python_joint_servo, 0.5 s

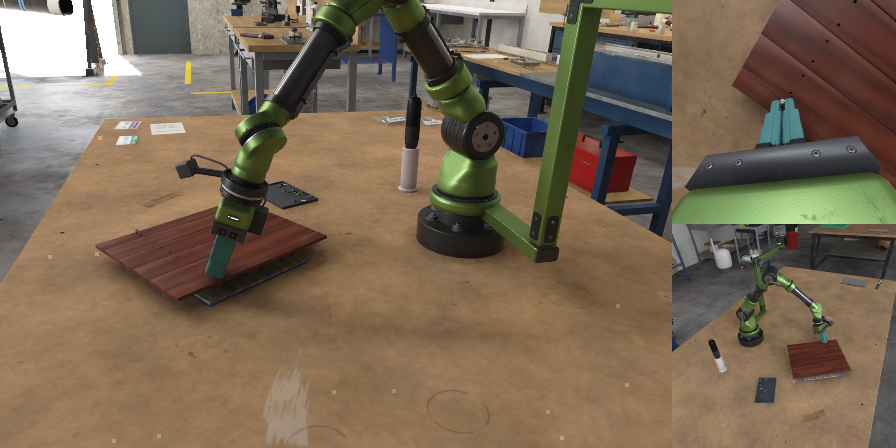R joints -6 33 17 105 -48 36 -128, 468 126 53, 33 -7 -94, -19 -98 0, 6. Camera 472 911 459, -22 -89 -40, -97 23 2
arm.servo_j([-0.105, 0.575, 0.300, 1.833, -0.844, 0.635, -2.228])
arm.gripper.move(0.006)

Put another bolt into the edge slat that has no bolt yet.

arm.servo_j([-0.104, 0.571, 0.303, 1.841, -0.840, 0.637, -2.229])
arm.gripper.move(0.000)
